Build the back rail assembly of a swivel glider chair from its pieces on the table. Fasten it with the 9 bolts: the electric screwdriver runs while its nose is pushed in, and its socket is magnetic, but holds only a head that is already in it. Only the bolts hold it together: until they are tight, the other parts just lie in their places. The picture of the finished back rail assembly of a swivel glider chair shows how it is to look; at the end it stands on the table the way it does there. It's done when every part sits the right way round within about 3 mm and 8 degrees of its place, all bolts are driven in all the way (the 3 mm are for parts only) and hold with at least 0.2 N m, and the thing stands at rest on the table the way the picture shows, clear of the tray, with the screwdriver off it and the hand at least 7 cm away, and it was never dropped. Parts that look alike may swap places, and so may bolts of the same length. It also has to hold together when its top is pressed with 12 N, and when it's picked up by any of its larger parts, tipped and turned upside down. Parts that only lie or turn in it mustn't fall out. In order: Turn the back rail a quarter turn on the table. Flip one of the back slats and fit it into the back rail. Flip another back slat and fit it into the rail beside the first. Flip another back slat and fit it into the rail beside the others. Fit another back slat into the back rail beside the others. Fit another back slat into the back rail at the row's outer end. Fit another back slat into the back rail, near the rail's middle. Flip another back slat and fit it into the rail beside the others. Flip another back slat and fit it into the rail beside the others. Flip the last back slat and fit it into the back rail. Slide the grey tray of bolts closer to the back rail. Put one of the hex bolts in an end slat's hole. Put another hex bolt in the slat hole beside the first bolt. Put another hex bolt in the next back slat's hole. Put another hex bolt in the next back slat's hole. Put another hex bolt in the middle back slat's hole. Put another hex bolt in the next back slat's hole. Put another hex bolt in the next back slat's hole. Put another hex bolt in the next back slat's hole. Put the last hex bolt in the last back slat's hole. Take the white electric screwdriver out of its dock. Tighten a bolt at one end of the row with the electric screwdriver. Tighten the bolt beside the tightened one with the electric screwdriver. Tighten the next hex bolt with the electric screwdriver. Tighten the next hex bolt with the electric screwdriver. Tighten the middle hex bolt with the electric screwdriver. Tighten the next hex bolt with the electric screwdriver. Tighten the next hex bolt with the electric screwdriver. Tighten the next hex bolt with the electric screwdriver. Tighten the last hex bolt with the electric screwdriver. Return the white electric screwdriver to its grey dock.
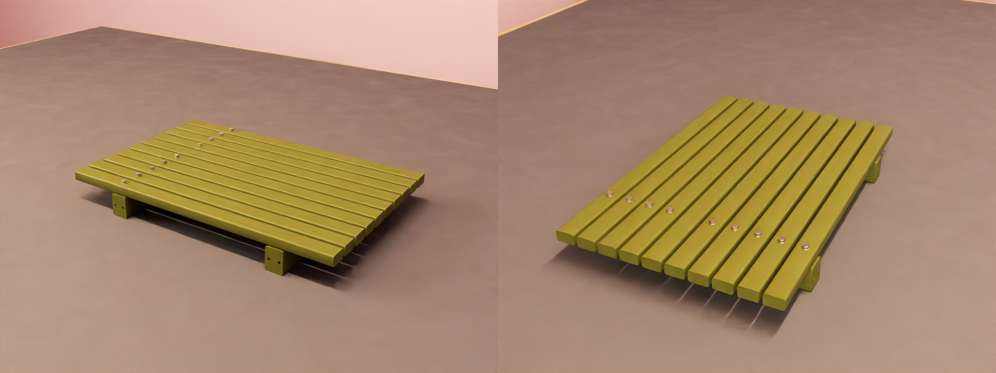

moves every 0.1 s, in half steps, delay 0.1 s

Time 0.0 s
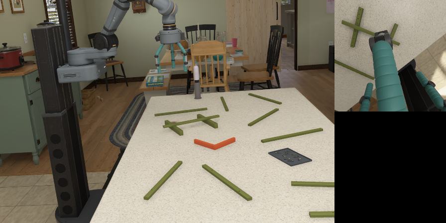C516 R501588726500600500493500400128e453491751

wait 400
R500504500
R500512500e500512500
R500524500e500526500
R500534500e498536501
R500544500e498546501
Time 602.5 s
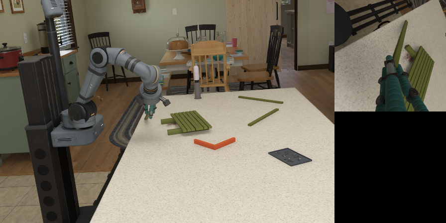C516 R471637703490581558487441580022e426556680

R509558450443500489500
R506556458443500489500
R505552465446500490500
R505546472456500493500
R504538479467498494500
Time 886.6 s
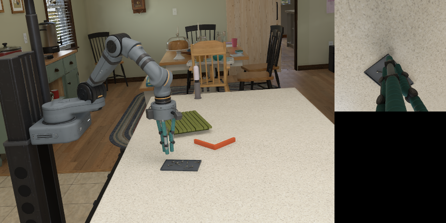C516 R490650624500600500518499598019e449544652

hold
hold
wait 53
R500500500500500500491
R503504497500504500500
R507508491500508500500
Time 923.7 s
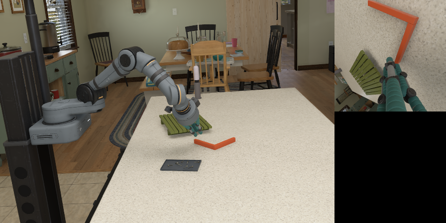C516 R521647658525579556528549418013e461556642

R471510397455470502500
R473510396456470504500
R471510397457470505500
R472508399457468507500
R472506399458466509500
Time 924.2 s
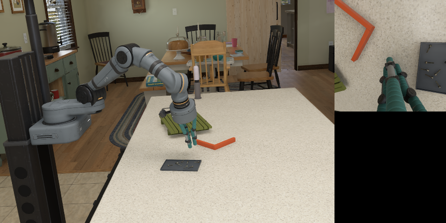C516 R513649629511596525552516416013e459554639

R476506408463470511500
R478504418468474511500
R483504440475480508500
R491502463483486507500
R495502483
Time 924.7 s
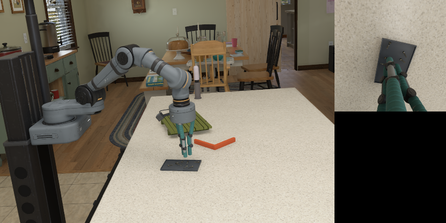C516 R508650610500600501568500427013e461555637

R498502494496498502500
hold
hold
hold
hold
hold
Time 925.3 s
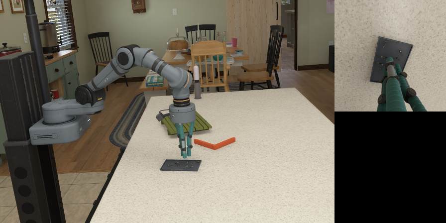C516 R508650609500600499569500428013e461555638

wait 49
R500500500500498500504
R496502500500492500500
R491506499500486500500
R484512498500474500500
R478514499500464500500
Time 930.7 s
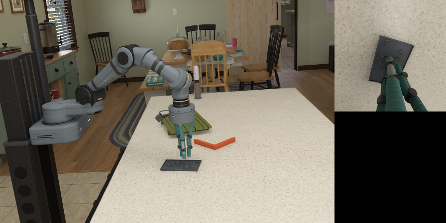C516 R507651609500600499575500434017e460554638

R476514499500460500500
R477514501500462500500
R482516499500470500500
R488514498500480500500
R493512499501490502500
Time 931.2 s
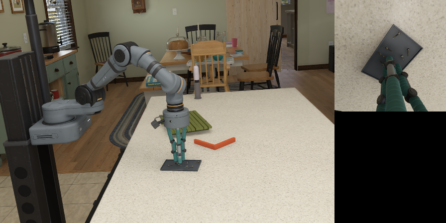C516 R501655609500600499592500461017e458552637

R497508499
R500504500
hold
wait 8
R500502500
R500504500
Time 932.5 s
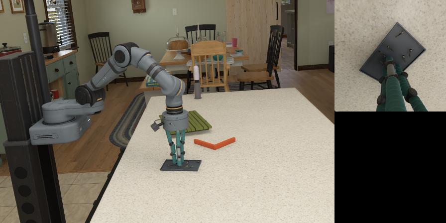C516 R500657609500600500593500464017e458553636

R500506500e502506506
R499508498
R500508500
R499508498
R499508498
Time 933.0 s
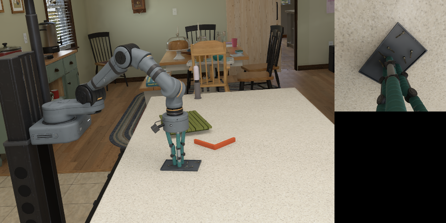C516 R500659609499600500593500464017e459554637

R500508500
R500500500
hold
hold
hold
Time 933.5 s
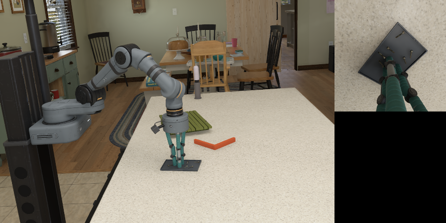C516 R500659609500600500593500464017e459554637

hold
hold
R500500500500500500496
R500502500
hold
R500504500
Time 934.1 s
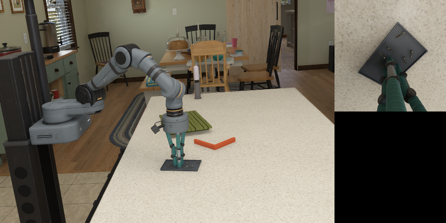C516 R500659609500600500593500464013e459554637

R500504500500500500487
hold
hold
hold
hold
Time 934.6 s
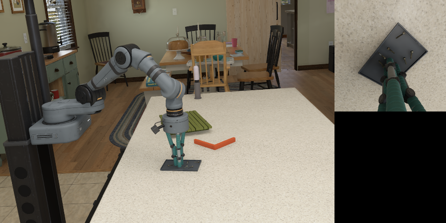C516 R501659609500600500593500464009e459554637

hold
hold
hold
hold
hold
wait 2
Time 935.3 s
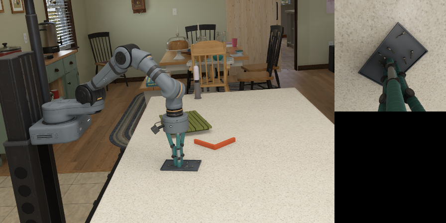C516 R500659609500600500593500464008e459554636

R500502500500500500515
R500502500500500500503
hold
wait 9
R499504498500500500490
hold
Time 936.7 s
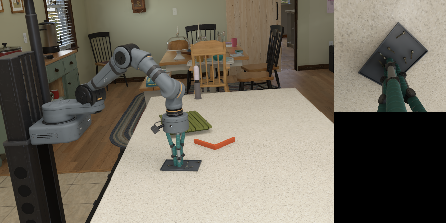C516 R500659609500600500593500464010e459554637

hold
hold
R500502500
hold
hold
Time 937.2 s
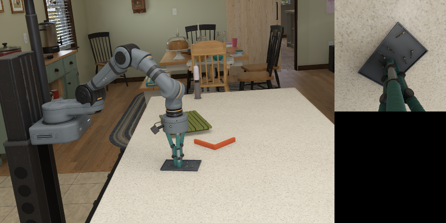C516 R500659609500600500593500464005e459554636

hold
hold
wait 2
R500502500500500500514
R500502500500500500505
hold
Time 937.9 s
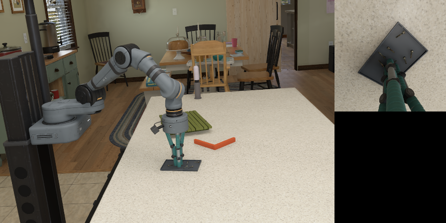C516 R500659609500600500593500464011e458554636

hold
hold
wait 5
R501504502500500500495
R501504502500500500495
R503504501500500500495
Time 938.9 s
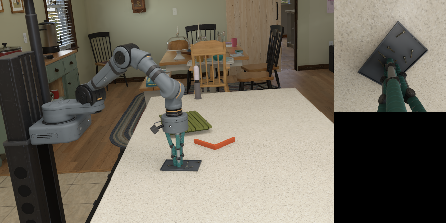C516 R500659609500600500593500464006e458554636

R503502501500500500494
hold
hold
hold
hold
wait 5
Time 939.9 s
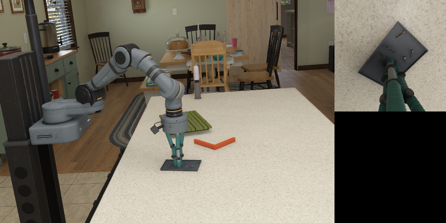C516 R500659609500600500593500464005e459554637

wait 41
R500496500
R500484500
R501466502502502499500
R502452510504504498500
R504448524509510496500
R510454544516518496500
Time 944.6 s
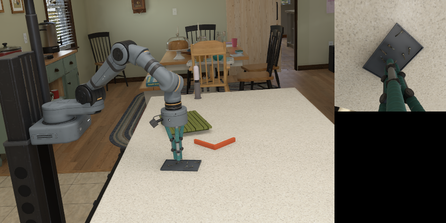C516 R501650611502600503592499460005e455549638

R514466564524528494500
R519482581532536493500
R523492590538538492500
R526496591539540494500
R525496589540540498500
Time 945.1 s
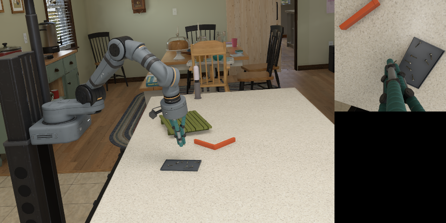C516 R506645633513595529574510434005e453546640

R521494591541538500500
R521492591544536501500
R524490592545536503500
R526490591544534507500
R530492591545532509500
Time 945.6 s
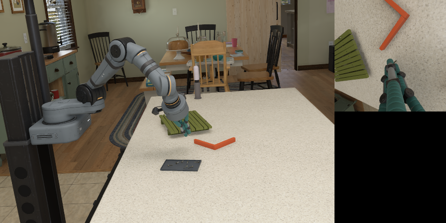C516 R512642658525578557548541422005e455548642

R534494590546530511500
R538494590547530513500
R541492591549528514500
R544490592550524516500
R545490590549522518500
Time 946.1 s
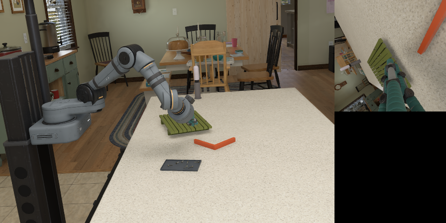C516 R523640683534552578521577440005e463558644

R545490592549520518500
R545494590549518518500
R540500585547514519500
R535508572540510518500
R526514556531508513500
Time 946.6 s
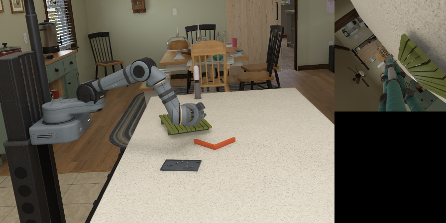C516 R534639706539522590499597476005e474574652

R516520539521506508500
R509524520510502504500
R503518507505500502500
R501510502
hold
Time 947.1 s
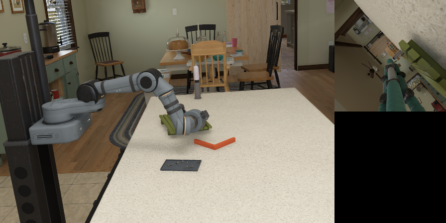C516 R537643711540514591494599488005e477583654

hold
hold
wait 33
R498500501
R496502502
R494504501
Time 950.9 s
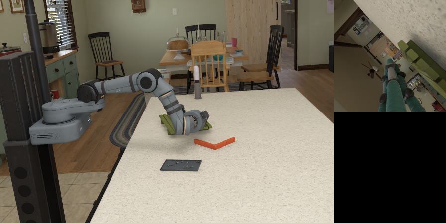C516 R536643711540514591494599487005e477583654

R488508503
R483510507
R482514508
R483514507
R488514503
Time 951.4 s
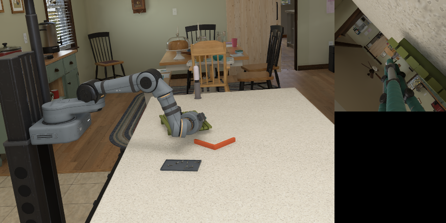C516 R532646713540514591494599487005e477584654

R493512503
R496508502
R500504500
hold
R500502500
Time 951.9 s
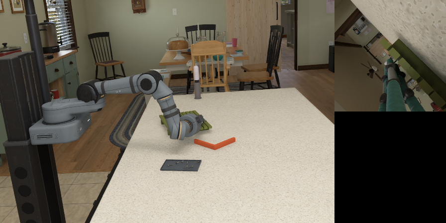C516 R531648713540514591494599487005e477585654

hold
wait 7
R500502500
hold
R500504500
hold
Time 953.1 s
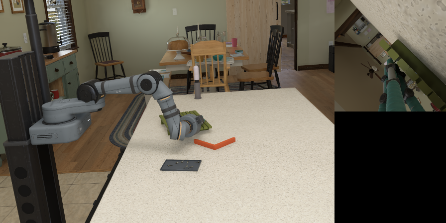C516 R531649713540514591494599487005e477586654

R500504500
hold
R500500500
hold
hold
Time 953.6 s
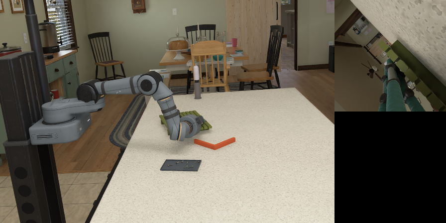C516 R531649713540514591494599487005e477586654

hold
hold
hold
hold
hold
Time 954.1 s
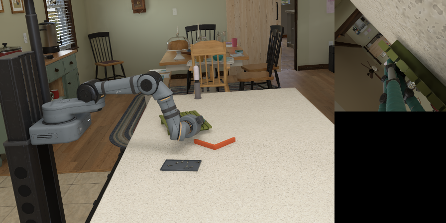C516 R531649713540514591494599487005e477586654

hold
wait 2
R500498500
R500496500
R500496500
hold
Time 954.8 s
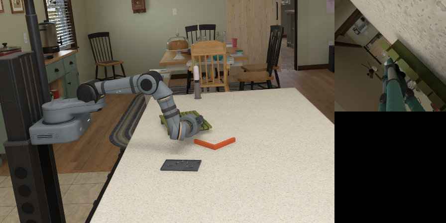C516 R531649713540514591494599487005e477585654

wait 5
R500502500
hold
R501502502
R503502501
R502504499
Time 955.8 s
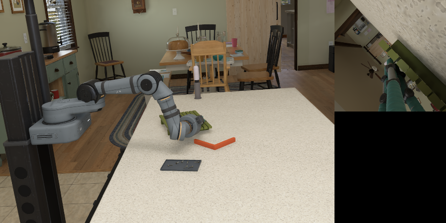C516 R531649714540514591494599487005e477586655

R499504498
R500504500
R500504500
hold
R500502500
